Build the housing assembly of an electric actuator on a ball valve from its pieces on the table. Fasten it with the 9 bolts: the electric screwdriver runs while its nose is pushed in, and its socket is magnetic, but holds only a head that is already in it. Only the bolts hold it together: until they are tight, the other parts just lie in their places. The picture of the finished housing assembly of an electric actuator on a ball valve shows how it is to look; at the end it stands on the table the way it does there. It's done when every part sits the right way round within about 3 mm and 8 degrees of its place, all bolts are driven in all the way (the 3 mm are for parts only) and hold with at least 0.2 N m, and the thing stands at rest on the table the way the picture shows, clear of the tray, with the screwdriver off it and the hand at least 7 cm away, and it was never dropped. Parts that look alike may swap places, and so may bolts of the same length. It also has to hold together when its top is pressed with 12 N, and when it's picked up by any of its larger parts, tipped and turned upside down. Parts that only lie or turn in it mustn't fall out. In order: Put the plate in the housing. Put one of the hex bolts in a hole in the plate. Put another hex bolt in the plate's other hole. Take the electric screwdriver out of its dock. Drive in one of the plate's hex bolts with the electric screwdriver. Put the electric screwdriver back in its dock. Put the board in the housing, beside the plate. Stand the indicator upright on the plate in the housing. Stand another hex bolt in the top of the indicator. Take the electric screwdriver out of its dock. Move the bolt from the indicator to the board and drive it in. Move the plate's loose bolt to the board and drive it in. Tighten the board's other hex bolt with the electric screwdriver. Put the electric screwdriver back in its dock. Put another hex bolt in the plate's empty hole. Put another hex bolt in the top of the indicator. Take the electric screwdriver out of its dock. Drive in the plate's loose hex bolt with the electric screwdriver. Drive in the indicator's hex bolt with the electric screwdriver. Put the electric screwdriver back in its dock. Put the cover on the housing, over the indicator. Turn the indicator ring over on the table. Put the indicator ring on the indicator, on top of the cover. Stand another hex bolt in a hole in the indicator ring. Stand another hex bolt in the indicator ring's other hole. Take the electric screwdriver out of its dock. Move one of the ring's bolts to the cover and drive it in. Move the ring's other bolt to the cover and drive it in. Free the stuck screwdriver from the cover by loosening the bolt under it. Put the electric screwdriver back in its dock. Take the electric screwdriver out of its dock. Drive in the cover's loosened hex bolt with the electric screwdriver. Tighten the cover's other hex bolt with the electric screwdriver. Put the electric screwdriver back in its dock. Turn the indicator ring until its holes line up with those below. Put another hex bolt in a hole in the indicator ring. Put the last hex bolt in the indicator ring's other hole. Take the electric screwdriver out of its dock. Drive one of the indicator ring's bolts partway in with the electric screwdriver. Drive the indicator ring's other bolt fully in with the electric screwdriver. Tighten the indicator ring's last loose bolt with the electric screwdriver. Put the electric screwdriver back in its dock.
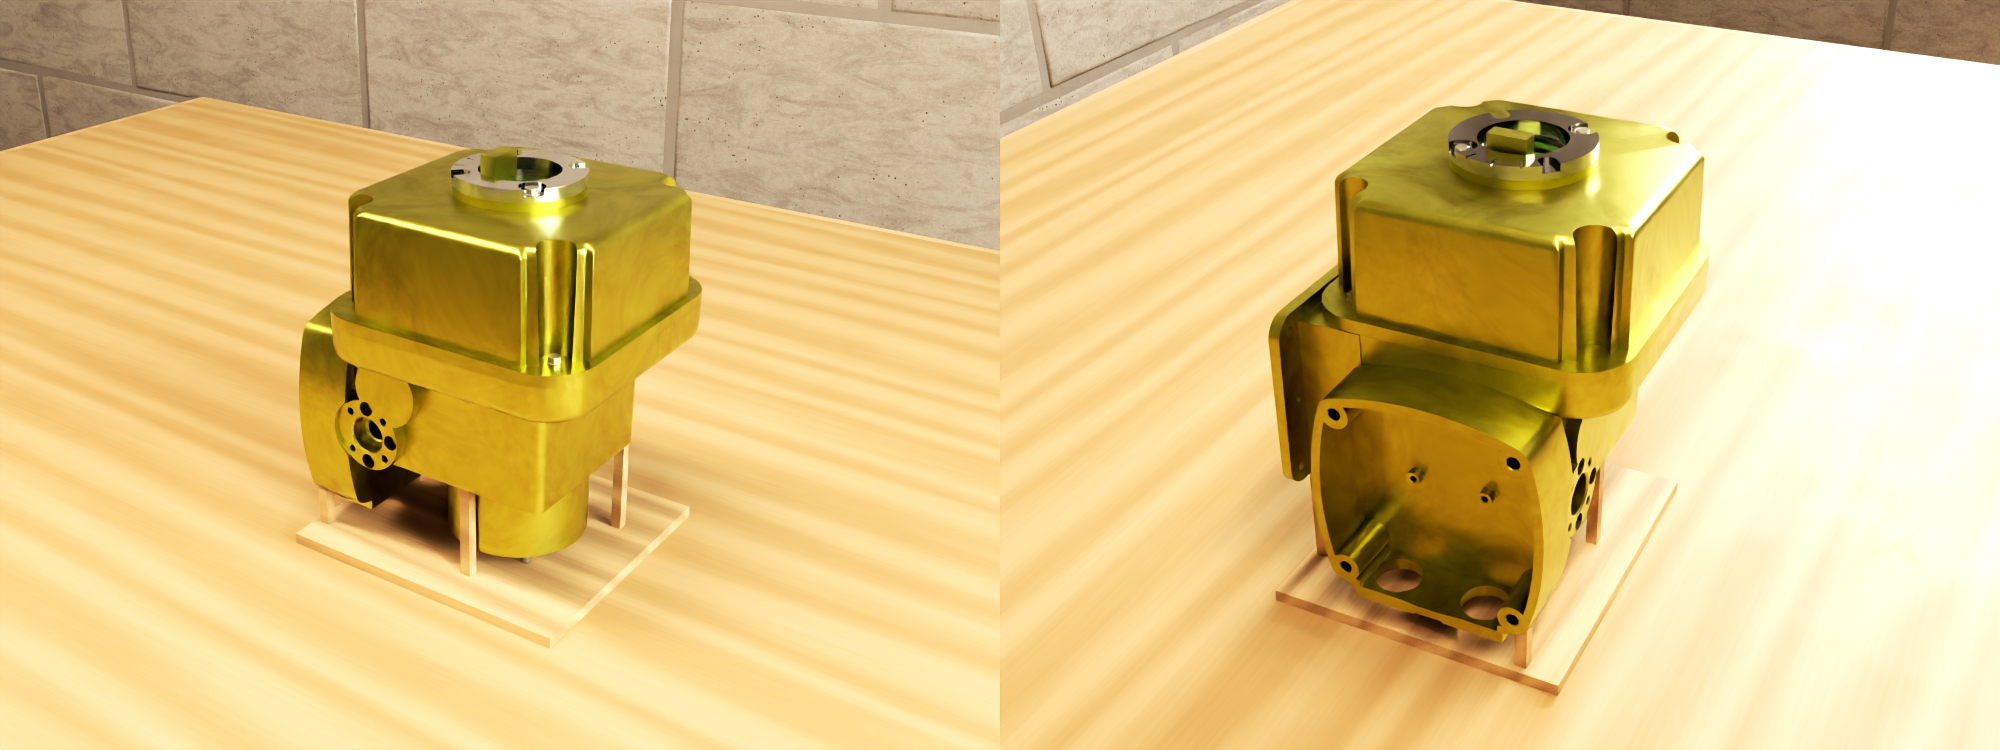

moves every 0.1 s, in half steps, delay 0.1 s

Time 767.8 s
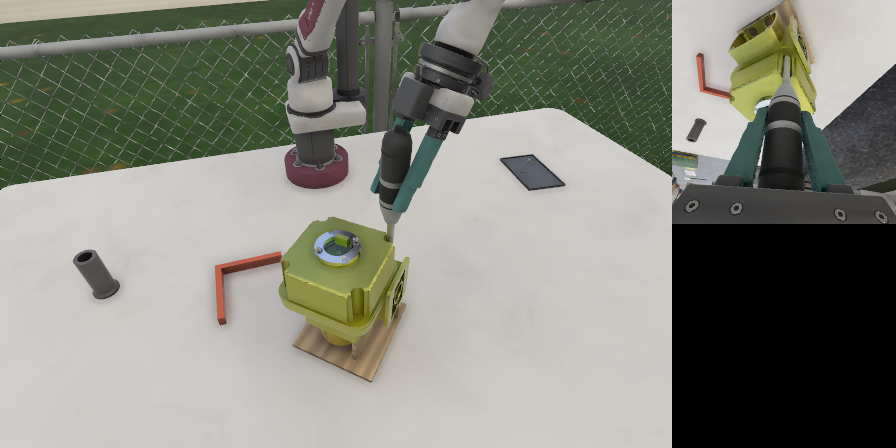C541 R514574346463591479550500413036

hold
hold
hold
hold
hold
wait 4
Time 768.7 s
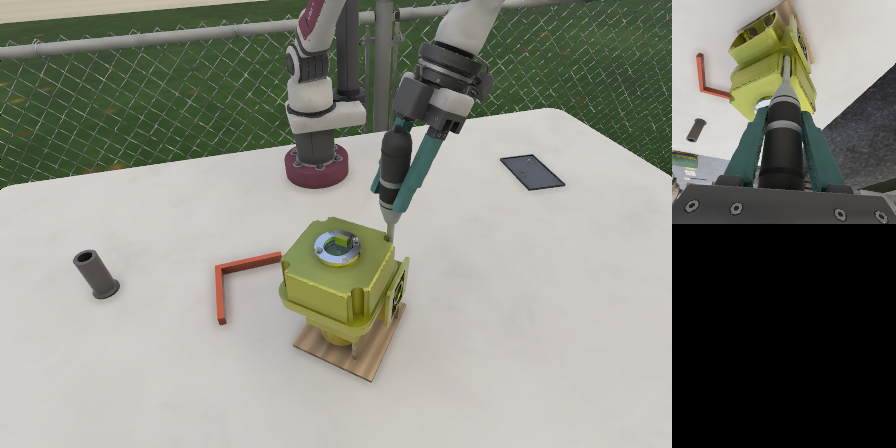C541 R514574346463591479550500413036

hold
hold
hold
hold
hold
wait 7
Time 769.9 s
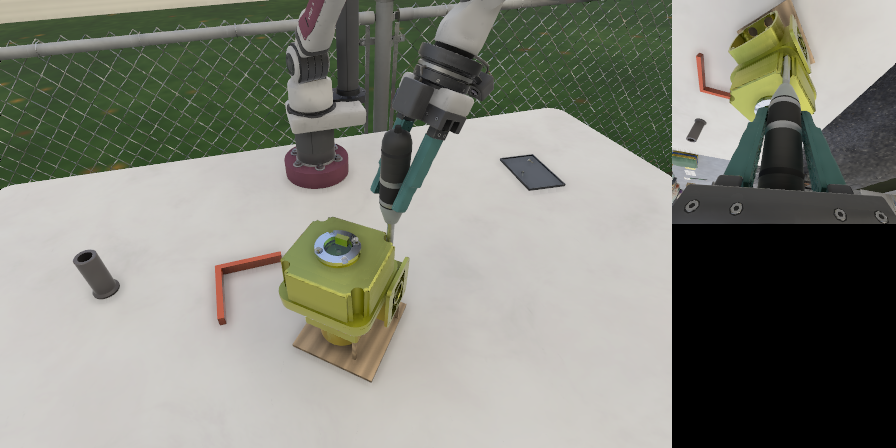C541 R514574346463591479550500413036

hold
hold
hold
hold
hold
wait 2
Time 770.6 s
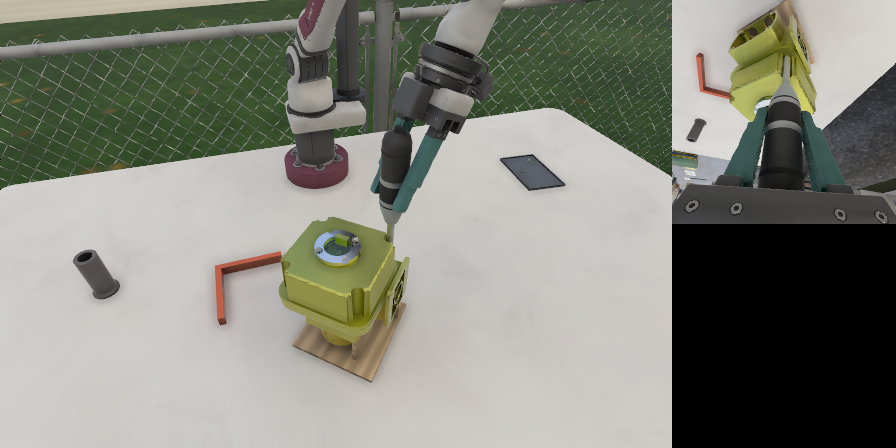C541 R514574346463591479550500413036

hold
hold
hold
hold
hold
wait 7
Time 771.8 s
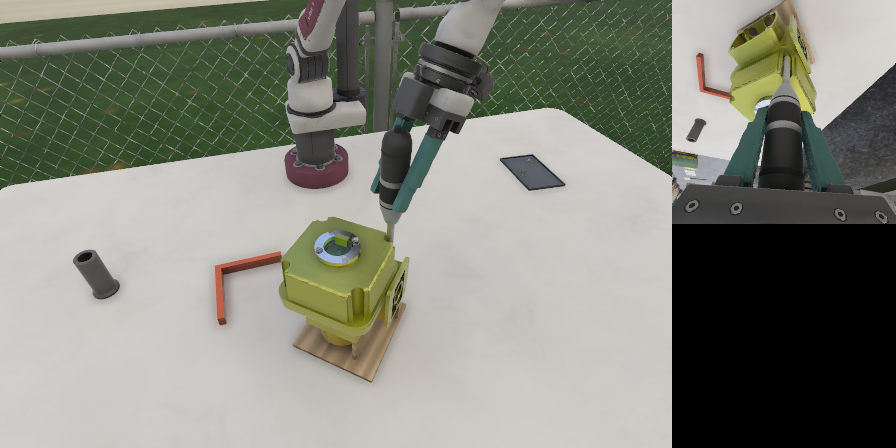C541 R514574346463591479550500413036

hold
hold
hold
hold
hold
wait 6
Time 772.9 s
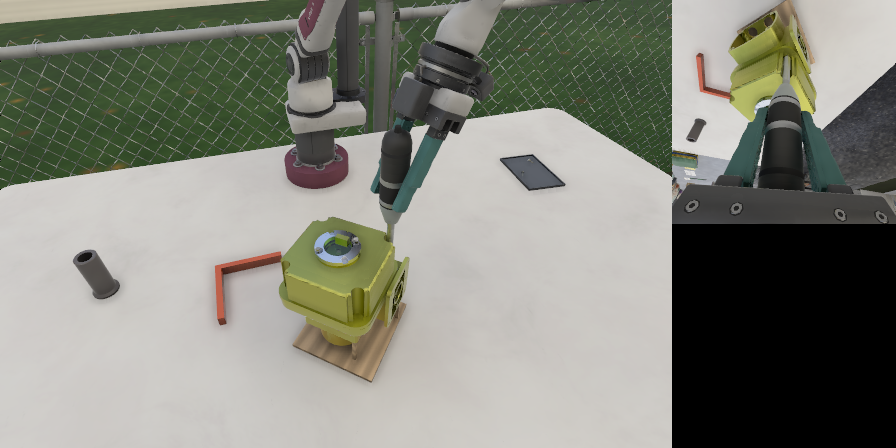C541 R514574346463591479550500413036

hold
hold
hold
hold
hold
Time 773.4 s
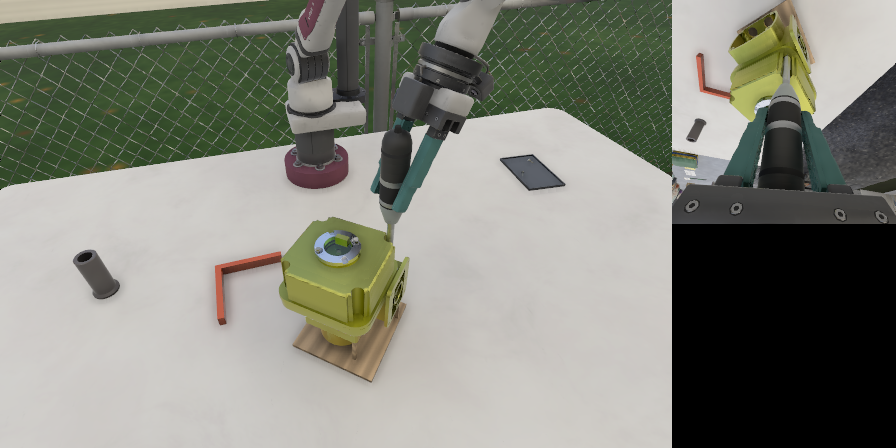C541 R514574346463591479550500413036

hold
hold
hold
hold
hold
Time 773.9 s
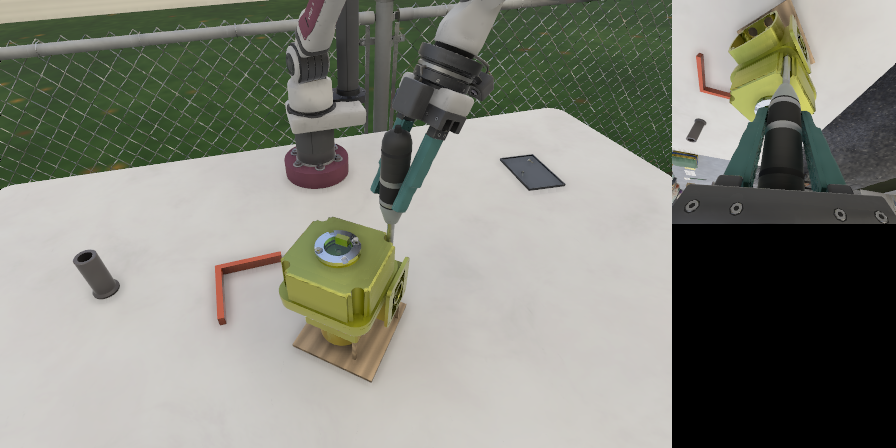C541 R514574346463591479550500413036

hold
hold
hold
hold
hold
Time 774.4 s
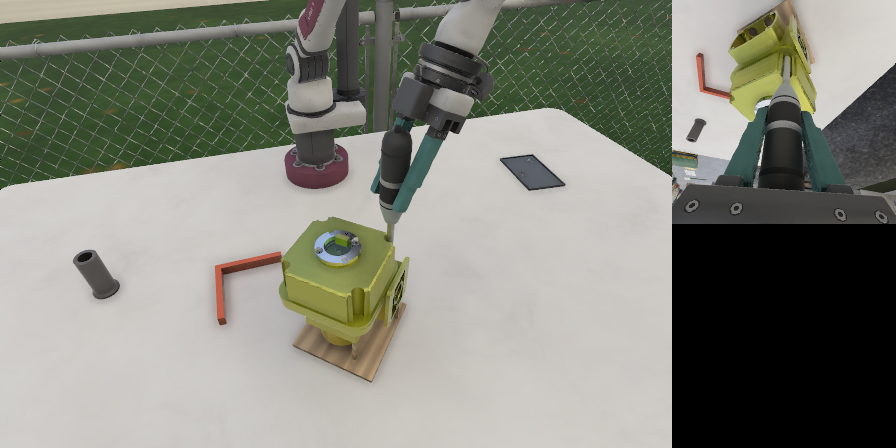C541 R514574346464591479550500413036

hold
hold
hold
hold
hold
hold
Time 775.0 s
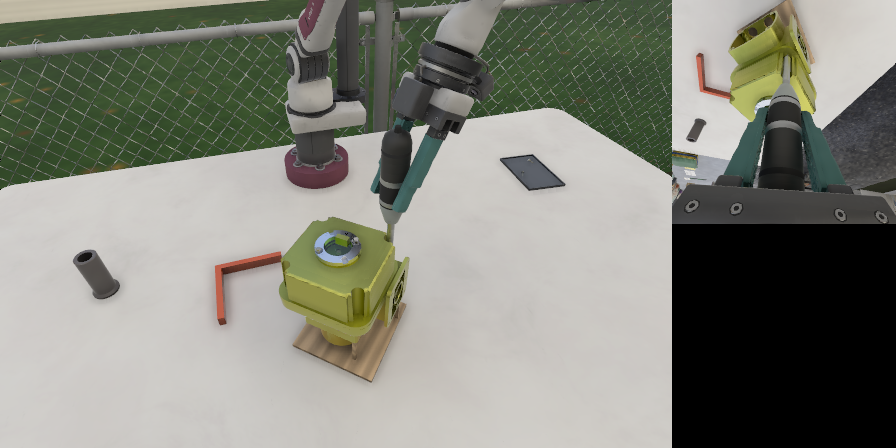C541 R514574346463591479550500413036

hold
hold
hold
hold
hold
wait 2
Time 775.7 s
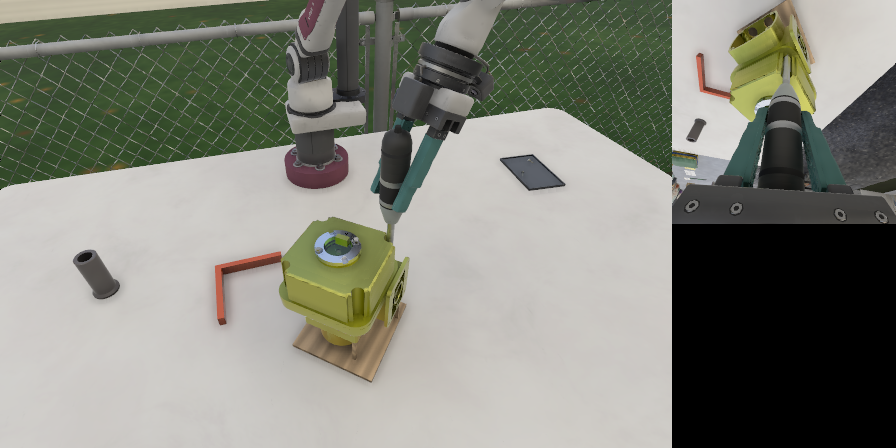C541 R514574346463591479550500413036

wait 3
R502500499
R502502499
R502504499
R500504500
R500504500
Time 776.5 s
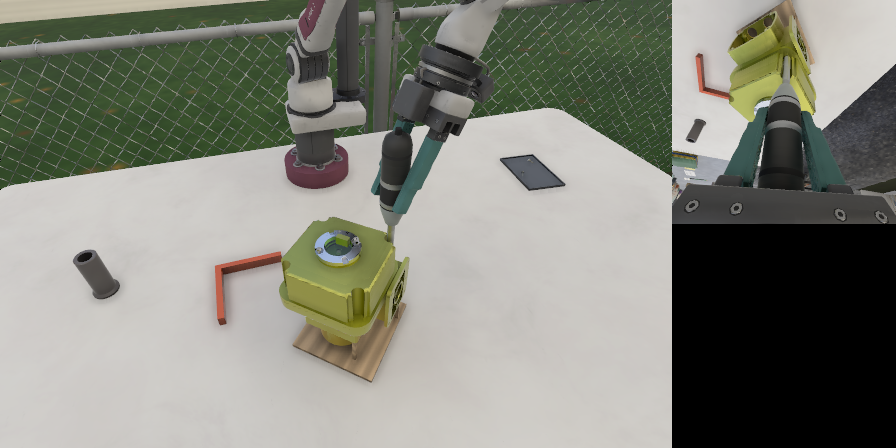C541 R514575346463591479550500413036

R500504500
R500506500
hold
hold
R500506500
hold
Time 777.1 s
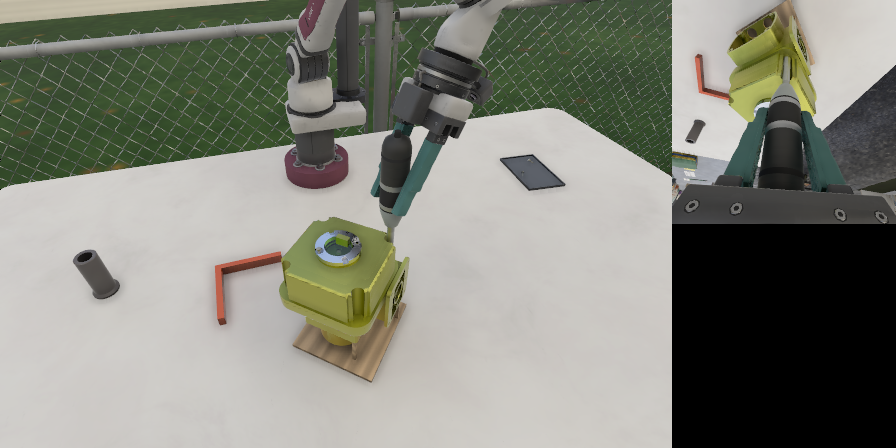C541 R514576346464591479550499413036

hold
R502506499
hold
hold
hold
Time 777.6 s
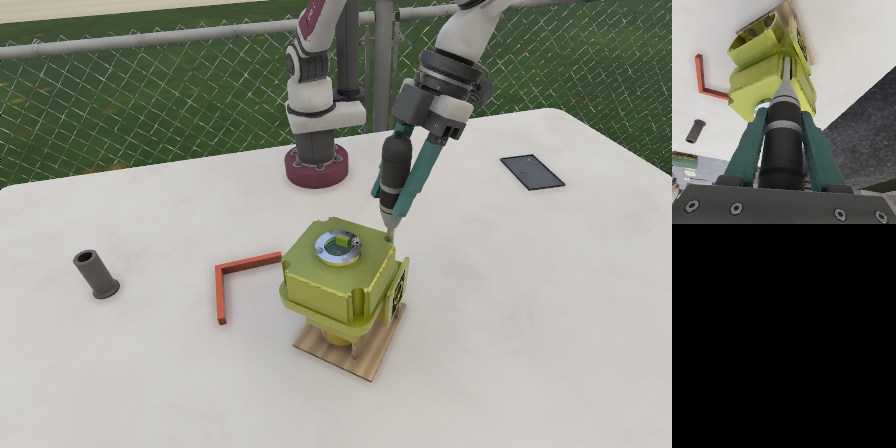C541 R514576346463591479550500413036

hold
hold
R500506500
hold
hold
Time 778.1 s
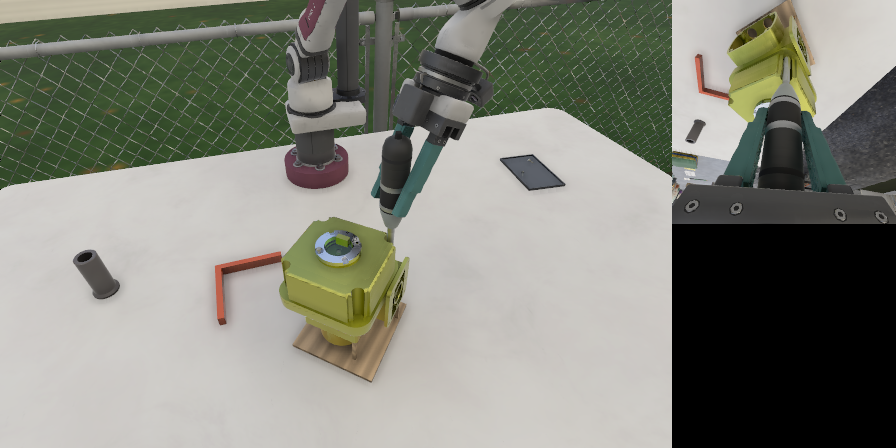C541 R514576346463591479550500413036

hold
R502506499
hold
hold
hold
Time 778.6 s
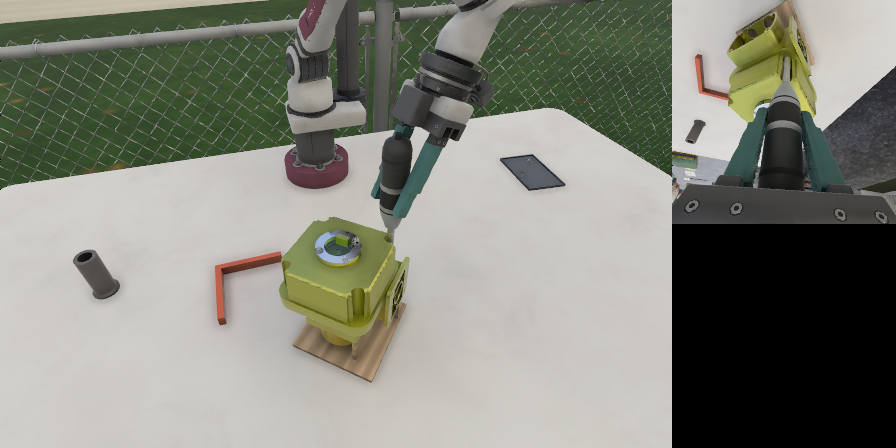C541 R514576346463590479550500413036

hold
hold
hold
hold
hold
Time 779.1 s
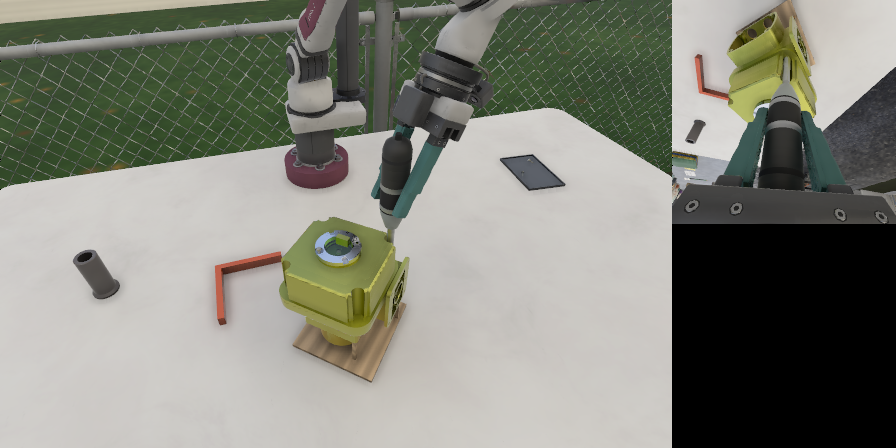C541 R514576346463590479550500413036

hold
hold
hold
hold
hold
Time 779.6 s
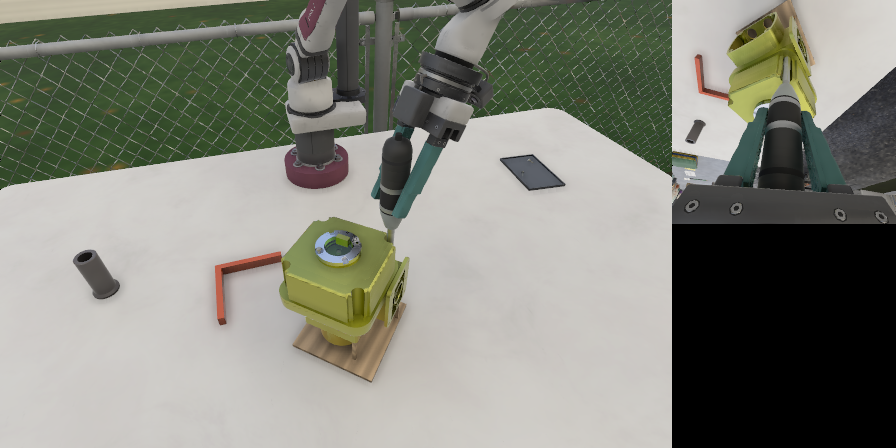C541 R514576346463591479550500413036

hold
hold
hold
hold
hold
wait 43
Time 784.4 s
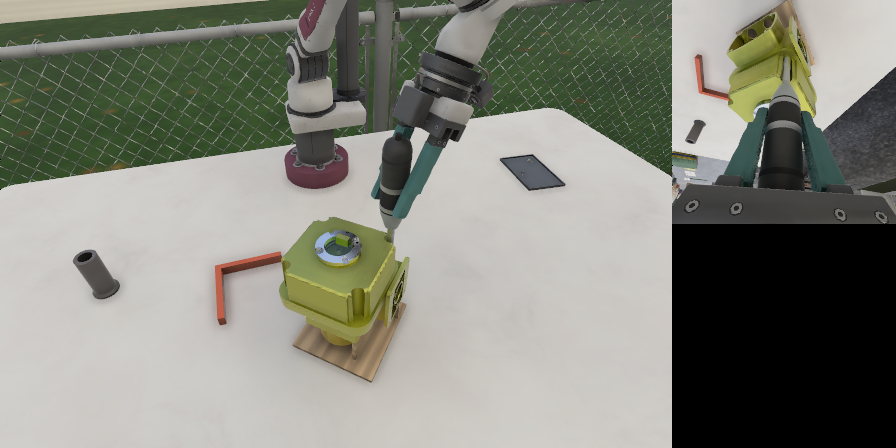C541 R514576346463591479550500413036

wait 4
R500502500
R500498500
R500490500
R500480500
R500466500
R500462500
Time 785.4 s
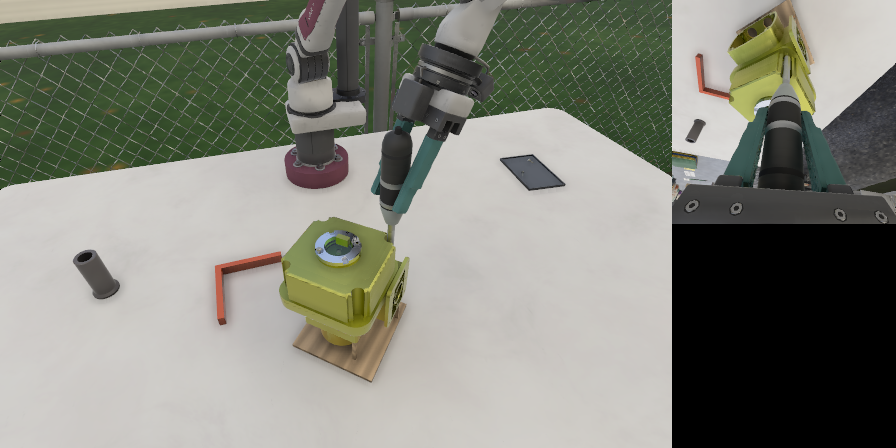C541 R514573346464591479550499413036

R500460500
R500458500
R497456499500500500500
R491454496
R477450492500498500500
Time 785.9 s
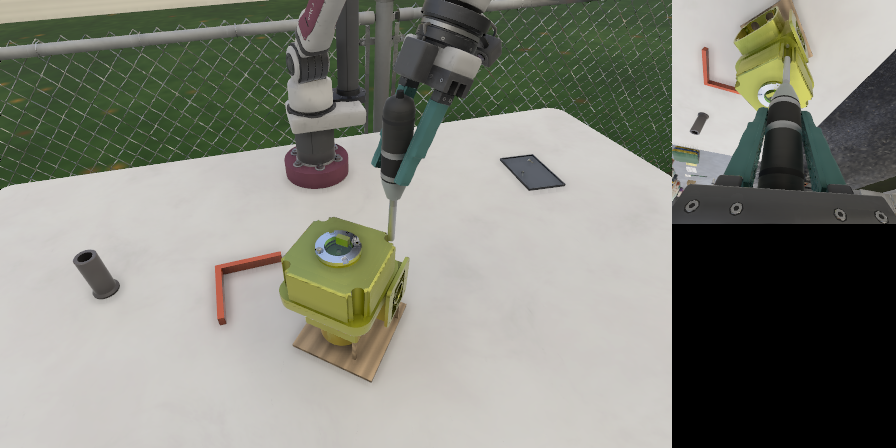C541 R513562346464591479550499413036

R462444489500496500500
R443444483500494500500
R429452477500492500500
R423468476500490500500
R425486479499490503500
